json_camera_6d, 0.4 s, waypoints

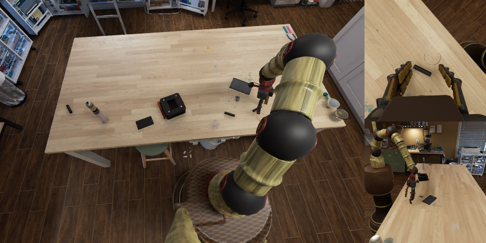R 504 -94 1041, 26 54 80, -54 77 -35, 80. Base. Camera 970, 0 -42 -91
{"arm": {"position": [0.504, -0.094, 1.041], "rotation": [0.804, 0.338, -0.489, -0.536, 0.768, -0.350], "gripper": 0.080}, "base": [0.000, 0.000, 0.000]}

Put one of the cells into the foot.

{"arm": {"position": [0.503, -0.104, 1.050], "rotation": [0.492, 0.786, -0.375, -0.871, 0.447, -0.205], "gripper": 0.080}, "base": [0.000, 0.000, 0.000]}
